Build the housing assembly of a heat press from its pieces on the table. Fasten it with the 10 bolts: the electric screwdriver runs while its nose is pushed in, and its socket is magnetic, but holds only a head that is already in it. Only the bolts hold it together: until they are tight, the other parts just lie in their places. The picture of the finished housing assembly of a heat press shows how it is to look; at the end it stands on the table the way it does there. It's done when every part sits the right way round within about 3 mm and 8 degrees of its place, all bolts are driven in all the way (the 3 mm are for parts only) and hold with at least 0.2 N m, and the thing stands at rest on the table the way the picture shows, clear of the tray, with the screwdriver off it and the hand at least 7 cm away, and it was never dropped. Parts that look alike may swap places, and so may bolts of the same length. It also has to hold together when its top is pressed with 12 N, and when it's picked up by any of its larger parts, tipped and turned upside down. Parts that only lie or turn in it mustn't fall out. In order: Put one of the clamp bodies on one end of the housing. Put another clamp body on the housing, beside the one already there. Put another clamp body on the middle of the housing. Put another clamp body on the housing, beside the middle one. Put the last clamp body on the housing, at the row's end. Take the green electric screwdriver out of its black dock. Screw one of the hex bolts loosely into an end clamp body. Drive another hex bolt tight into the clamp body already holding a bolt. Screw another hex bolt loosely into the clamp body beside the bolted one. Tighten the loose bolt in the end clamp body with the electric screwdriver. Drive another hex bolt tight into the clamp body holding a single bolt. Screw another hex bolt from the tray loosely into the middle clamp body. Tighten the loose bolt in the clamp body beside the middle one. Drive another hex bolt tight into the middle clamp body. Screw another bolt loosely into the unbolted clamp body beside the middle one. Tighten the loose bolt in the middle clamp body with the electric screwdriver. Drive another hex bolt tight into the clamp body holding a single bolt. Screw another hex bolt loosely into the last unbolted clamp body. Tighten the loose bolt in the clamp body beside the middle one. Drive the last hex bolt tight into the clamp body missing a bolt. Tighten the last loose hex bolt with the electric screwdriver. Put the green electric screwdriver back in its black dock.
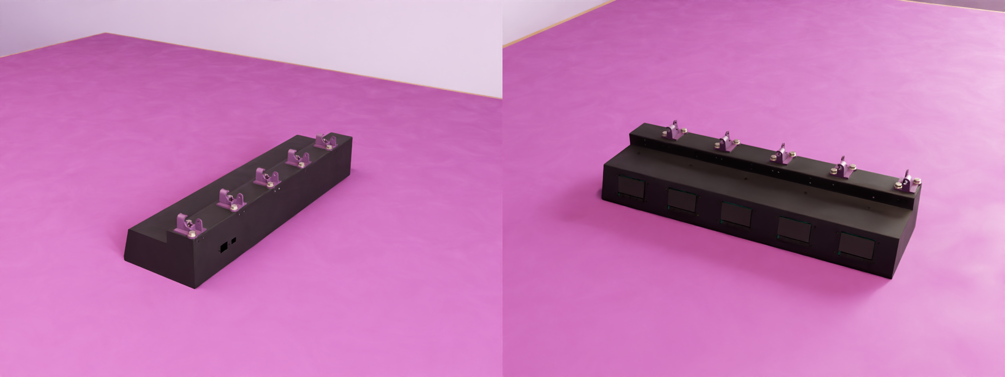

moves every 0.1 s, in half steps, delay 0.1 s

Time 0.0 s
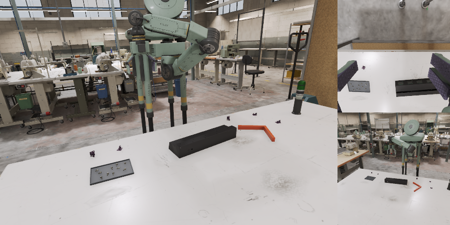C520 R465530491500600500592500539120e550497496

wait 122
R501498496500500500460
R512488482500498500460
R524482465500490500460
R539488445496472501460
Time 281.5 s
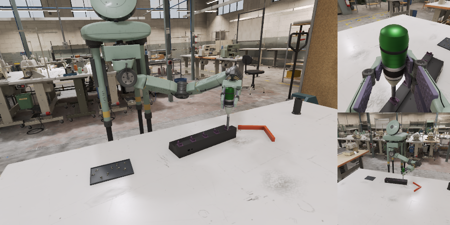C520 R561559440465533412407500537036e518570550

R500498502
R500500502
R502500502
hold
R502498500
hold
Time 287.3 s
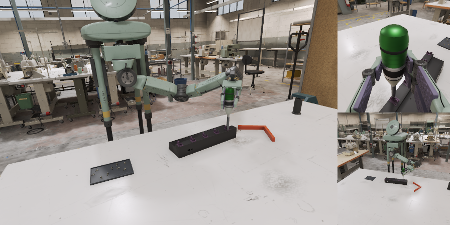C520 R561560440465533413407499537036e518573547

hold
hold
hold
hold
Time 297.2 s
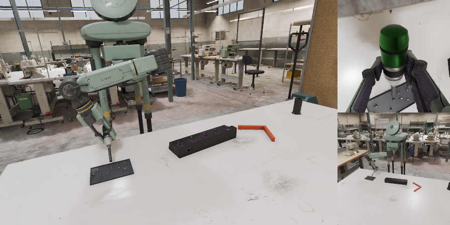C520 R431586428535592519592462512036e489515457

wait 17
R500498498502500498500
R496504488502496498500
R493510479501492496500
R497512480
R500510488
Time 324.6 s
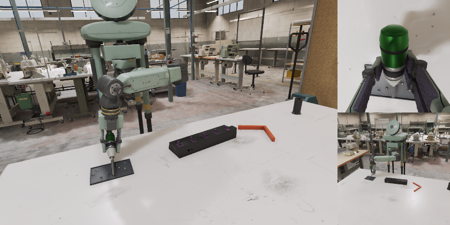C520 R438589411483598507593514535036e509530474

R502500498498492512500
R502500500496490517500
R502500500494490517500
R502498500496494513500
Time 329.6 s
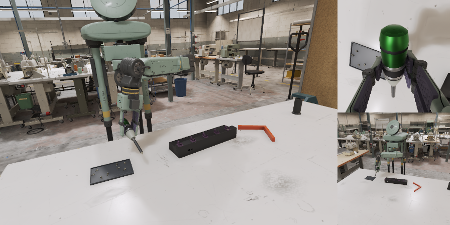C520 R458575419482598489574521564036e521524499

R594464524484446520500
R594464524485448522500
R596466522485448526500
R596468522486450530500
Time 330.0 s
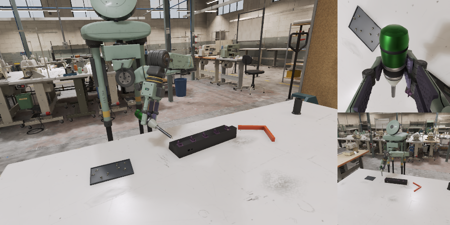C520 R478567424476592469539539584036e526527526

R594470524488452532500
R596470528488452532500
R594474528488456534500
R594476524489458538500
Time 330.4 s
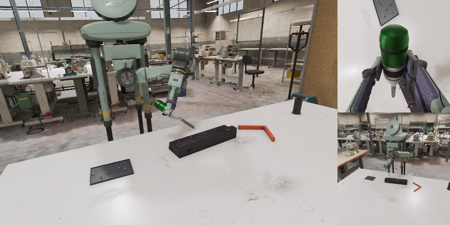C520 R499561430470581450495551586036e524537547

R596476524489458542500
R600476524491460543500
R602476523492462545500
R600478524490464546500
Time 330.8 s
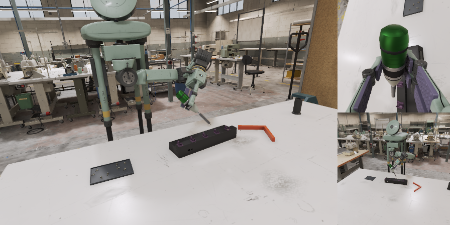C520 R521556435465566433452549573036e520547558

R600480526490464550500e490528515
R596482526493468553500
R594484524493470555500
R590488523491474556500
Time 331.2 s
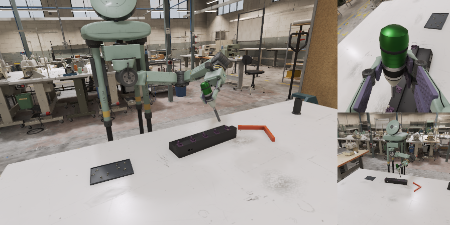C520 R543551441463547420420528554036e519554561

R581494520492478551500
R569500515495484541500
R548508512497492523500
R529514508499496508500
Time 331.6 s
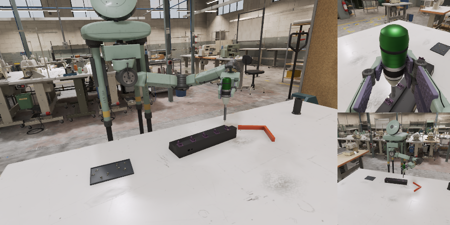C520 R561550445462528412408496539036e519559557

R513510504
R504502501
R500500500
hold
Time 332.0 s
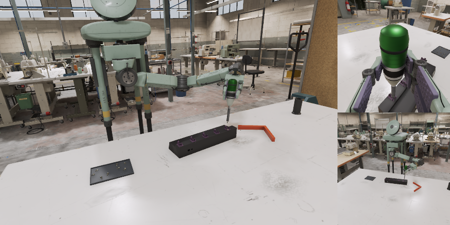C520 R565552447462526411407493537036e519559555

hold
hold
hold
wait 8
R500502500
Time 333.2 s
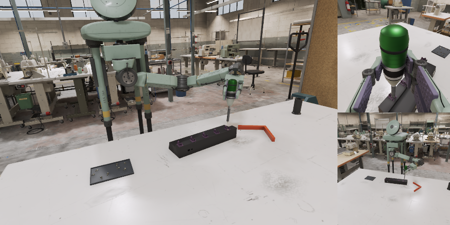C520 R565552446462527411408493537036e519560555

R500506500
R500510498
R500510498
R498508498
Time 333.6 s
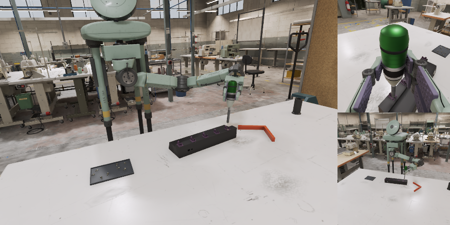C520 R565554446462527411408493537036e519560555

R498508500
R500508500
R500508500
R500506500
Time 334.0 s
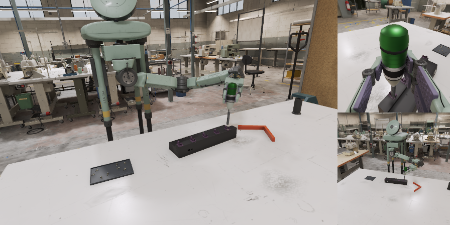C520 R565556446462527411407493537036e519562555

R500504502
R500504502
hold
R498502500
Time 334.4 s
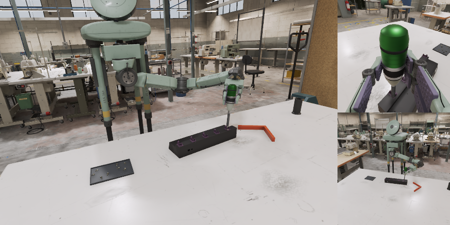C520 R565558446462527411408493537036e519562555

hold
R500502500
hold
R500502500
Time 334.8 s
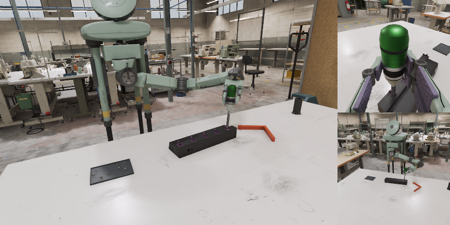C520 R564559446462527411407493537036e518563555

R500502500
hold
R502500500
R502502500
